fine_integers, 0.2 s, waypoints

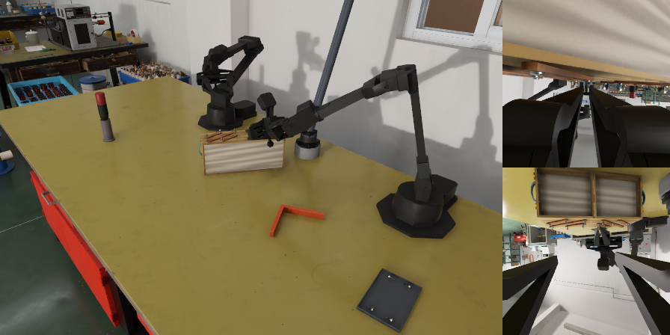R 197 -277 222, 35 88 -32, -93 37 -2, 66. L 233 -69 147, -8 -92 -38, 100 -8 0, 6. Camera 1002 781 664, -58 -64 -50, -74 67 1
19713,-27722,22158,-11274,16293,7798,6597,23284,-6851,14699,15604,14395,-10521,623

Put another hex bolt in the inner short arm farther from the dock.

19707,-27721,22154,-11270,16294,7806,6598,23261,-6824,14700,15595,14379,-10516,0
